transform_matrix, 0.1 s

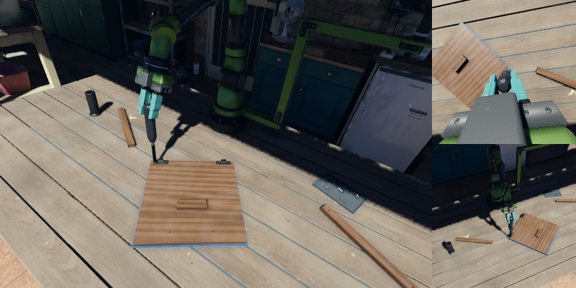R 394 -49 218, 36 1 -93, 3 -100 0, 29. Camera 792 431 593, -67 -40 -62, -57 82 8
matrix: 0.933 0.030 0.357 0.394 0.029 -1.000 0.009 -0.049 0.358 0.002 -0.934 0.218; gripper: 0.029

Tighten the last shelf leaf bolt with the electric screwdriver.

matrix: 0.933 0.030 0.358 0.391 0.028 -1.000 0.010 -0.050 0.358 0.001 -0.934 0.219; gripper: 0.001
